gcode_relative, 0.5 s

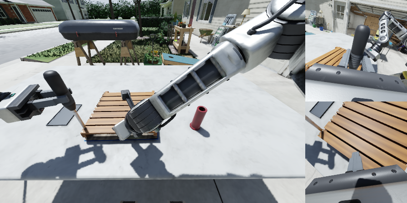R 374 107 69, 43 45 -78, 73 -69 0, 0. L 380 269 216, 35 -94 -3, -94 -35 0, 34. Base. Head 0 40. Camera 124 0 404, 77 0 -64, 0 -100 0

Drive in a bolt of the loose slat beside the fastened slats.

T1 G91 G1 X0.0 Y0.0 Z0.0 A0.0 B0.0 C0.0 S0.3
T2 G91 G1 X0.1 Y-0.7 Z-3.9 A0.0 B0.0 C0.0 S23.6
